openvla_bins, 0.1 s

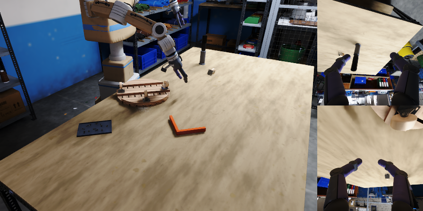R 135 -151 1248, 42 65 63, -45 -45 77, 39, tips 0 -28 146, 0 27 146. L 178 -622 1713, 41 84 36, 29 -49 82, 99, tips 0 58 146, 0 -58 147. Base. Camera 606, 0 -86 -51

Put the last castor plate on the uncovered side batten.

128 128 128 128 128 128 79 128 128 128 128 128 128 128 128 128 128 128 128 202 128 128 128 128 128 128 135 148 128
